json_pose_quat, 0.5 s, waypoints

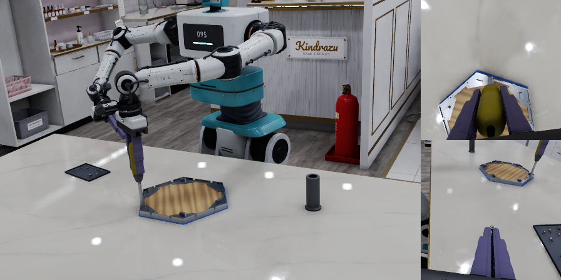R 362 -252 84, 15 85 -51, 99 -17 0, 2. L 620 169 138, 0 1 -100, -27 -96 -1, 34. Base. Camera 1464 1358 721, -66 -68 -34, -70 71 -7
{"right": {"position": [0.362, -0.252, 0.084], "rotation": [0.320, -0.665, -0.558, -0.379], "gripper": 0.002}, "left": {"position": [0.620, 0.169, 0.138], "rotation": [0.004, -0.990, 0.138, -0.002], "gripper": 0.034}, "base": [0.000, 0.000, 0.000]}

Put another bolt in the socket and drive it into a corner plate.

{"right": {"position": [0.363, -0.252, 0.083], "gripper": 0.000}, "left": {"position": [0.621, 0.169, 0.141], "rotation": [0.002, -0.990, 0.138, -0.001], "gripper": 0.024}}
